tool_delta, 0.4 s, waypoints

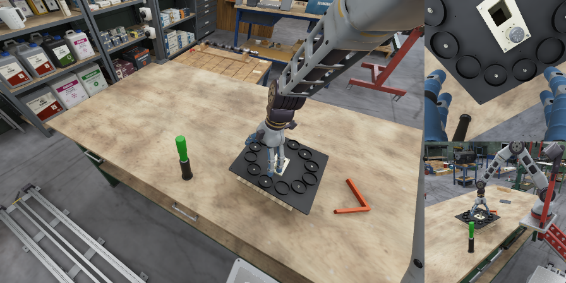R 180 515 398, -4 100 -1, 39 1 -92, 126, tips 18 -74 147, 18 73 147, -18 74 147, -18 -74 147. Base. Head 30 48. Camera 684, 0 74 67, 100 0 0

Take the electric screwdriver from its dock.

R484493477499501492483t500515504i500479505m500479505r500521505 B500500500 E498500
